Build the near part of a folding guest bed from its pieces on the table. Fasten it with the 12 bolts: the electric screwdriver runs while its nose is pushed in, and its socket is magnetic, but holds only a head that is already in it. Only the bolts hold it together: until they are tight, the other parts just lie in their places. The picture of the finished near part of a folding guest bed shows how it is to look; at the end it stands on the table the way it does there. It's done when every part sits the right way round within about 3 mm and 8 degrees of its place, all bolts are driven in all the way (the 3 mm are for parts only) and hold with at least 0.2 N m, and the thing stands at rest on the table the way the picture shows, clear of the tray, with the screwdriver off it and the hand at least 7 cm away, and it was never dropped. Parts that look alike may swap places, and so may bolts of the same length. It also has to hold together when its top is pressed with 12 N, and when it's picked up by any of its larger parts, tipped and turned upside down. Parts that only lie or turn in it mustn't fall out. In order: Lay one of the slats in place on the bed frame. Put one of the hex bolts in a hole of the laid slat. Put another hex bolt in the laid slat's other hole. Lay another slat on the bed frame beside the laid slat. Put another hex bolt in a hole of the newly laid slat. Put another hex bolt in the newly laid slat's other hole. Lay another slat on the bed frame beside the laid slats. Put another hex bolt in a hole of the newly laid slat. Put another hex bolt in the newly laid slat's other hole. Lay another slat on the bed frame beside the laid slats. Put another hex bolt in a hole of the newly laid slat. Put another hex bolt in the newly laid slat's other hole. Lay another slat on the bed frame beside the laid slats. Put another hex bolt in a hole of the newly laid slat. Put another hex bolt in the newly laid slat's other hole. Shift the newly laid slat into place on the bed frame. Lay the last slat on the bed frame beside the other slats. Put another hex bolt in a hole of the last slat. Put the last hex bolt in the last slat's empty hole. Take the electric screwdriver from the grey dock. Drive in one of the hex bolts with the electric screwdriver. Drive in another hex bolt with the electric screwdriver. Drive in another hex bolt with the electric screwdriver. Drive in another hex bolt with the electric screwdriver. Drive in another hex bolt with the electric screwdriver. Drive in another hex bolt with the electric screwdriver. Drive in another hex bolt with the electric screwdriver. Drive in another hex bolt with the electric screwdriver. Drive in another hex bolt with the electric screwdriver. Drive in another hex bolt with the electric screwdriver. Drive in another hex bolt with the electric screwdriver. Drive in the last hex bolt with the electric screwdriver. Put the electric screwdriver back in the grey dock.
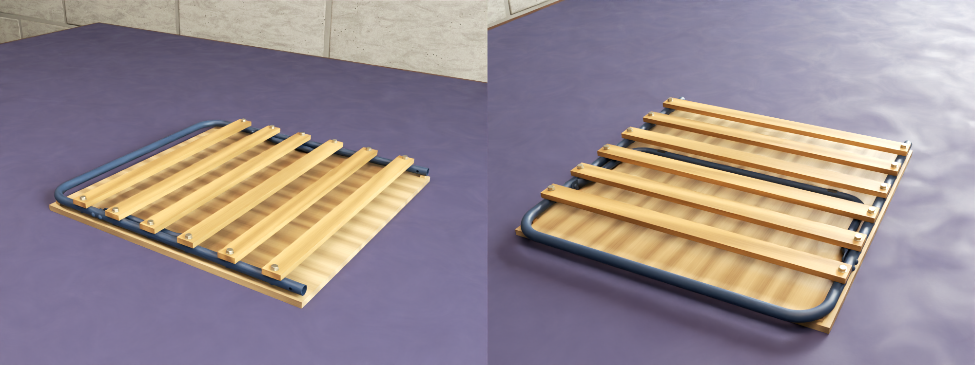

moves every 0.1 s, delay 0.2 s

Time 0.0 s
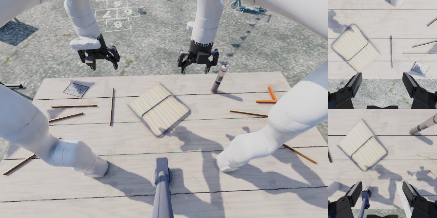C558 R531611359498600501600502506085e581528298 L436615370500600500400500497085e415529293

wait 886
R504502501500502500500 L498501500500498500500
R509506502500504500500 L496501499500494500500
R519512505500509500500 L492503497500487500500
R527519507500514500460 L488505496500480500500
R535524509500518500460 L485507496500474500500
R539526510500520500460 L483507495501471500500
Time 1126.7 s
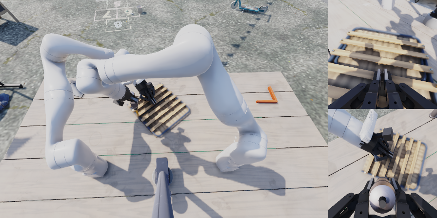C558 R459657359520589541589500455038e516556321 L483696380556566450438493422007e389598379

hold
hold
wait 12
R501505500
R502501500
R502498500
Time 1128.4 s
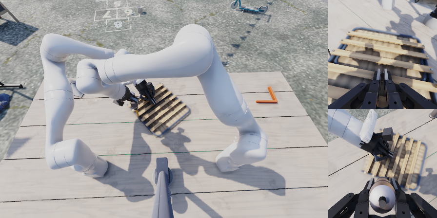C558 R459657358520589541589500455038e516556321 L483696380556566450438493422007e389598379

R500495500
R500492500
R500488501
R500482503
R500482504 L499506500
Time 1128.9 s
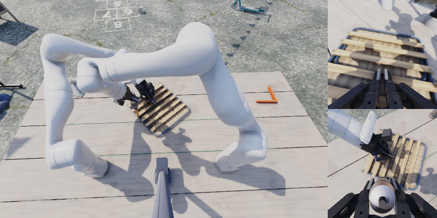C558 R460654358519589540590501456038e518554321 L483696380556566450438493422007e390598379

R500490502
R499499501
hold
hold
hold
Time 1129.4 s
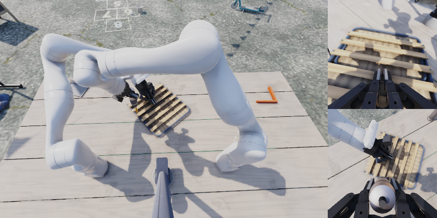C558 R460651359519589540589501455038e519554321 L483696380555566450438493422006e390598379

hold
hold
hold
hold
hold
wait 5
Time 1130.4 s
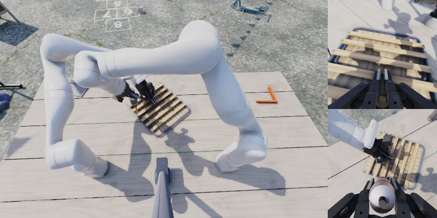C558 R460651359519589540589501455038e519554321 L483696380555566450438493422006e390598379

hold
hold
hold
hold
hold
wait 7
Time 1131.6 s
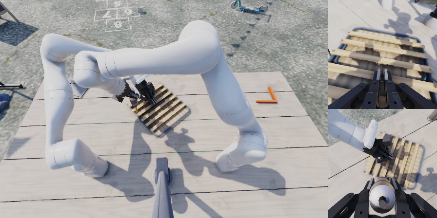C558 R460651359519589540589501455038e519554321 L483696380555566450438493422006e390598379

hold
hold
hold
hold
hold
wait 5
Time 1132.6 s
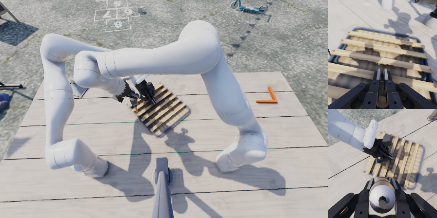C558 R460651359519589540589501455038e519554321 L483696380555566450438493422006e390598379

hold
hold
hold
hold
hold
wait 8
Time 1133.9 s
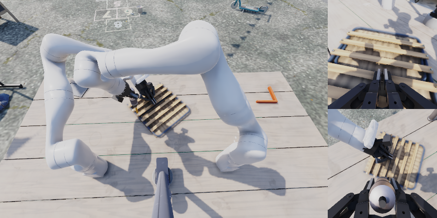C558 R460651359519589540589501455038e519554321 L483696380555566450438493422006e390598379

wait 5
R500499499
R500503498
R500507496
R499509496
R500507497
R501505500
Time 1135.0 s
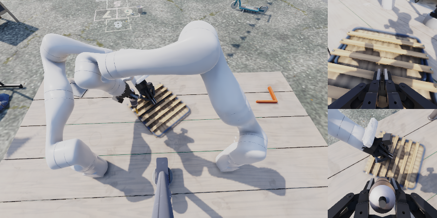C558 R460653358519589540589501455038e518554321 L483696380555566450438493422006e390598379

R501504501
R500502502
R500501501
R501501500
hold
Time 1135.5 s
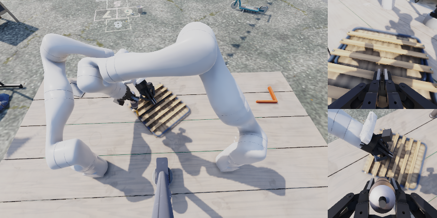C558 R460656359519589540590501455038e518555321 L483696380555566450438493422006e390598379

R502501500
R502501500
R502502500
R501504500
R500505500
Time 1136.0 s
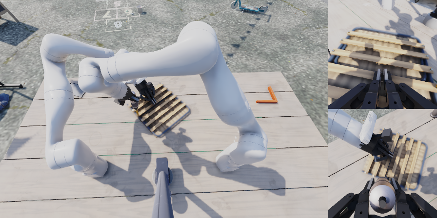C558 R460656359518590541590502455038e519554321 L483696380555566450438493422006e390598379

R500505499
R499504499
hold
R499502500
R500499500
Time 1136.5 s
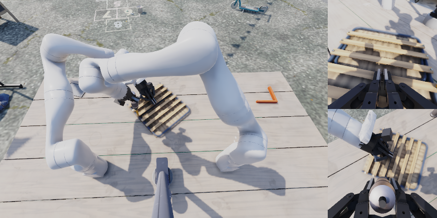C558 R460656358519589541589502455038e518555321 L483696380555566450438493422006e390598379

R499498500
R498498500
L499504500
R498499499 L499503500
L499501500
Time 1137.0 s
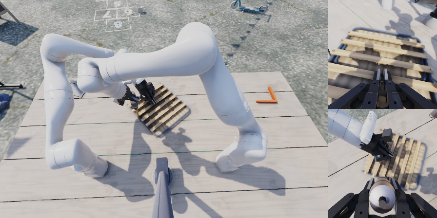C558 R460656359519589540589501455038e517555321 L483696380555566450438493422007e390598379

R499499498 L500499500
R500500498
R501501500
R500501502
R499502503
